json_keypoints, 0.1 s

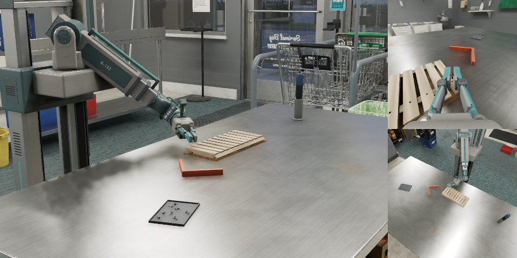R 553 106 60, 81 -56 -18, -56 -83 4, 6. Base. Camera 1687 -1411 578, -58 78 -25, 80 59 -1
{"arm": {"points": [455.1, 172.5, 81.9, 559.8, 116.6, 59.7, 545.2, 95.0, 60.7]}, "base": [0.0, 0.0, 0.000]}

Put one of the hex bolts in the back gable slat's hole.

{"arm": {"points": [454.8, 173.0, 80.1, 558.8, 116.1, 58.0, 545.3, 96.0, 59.1]}}
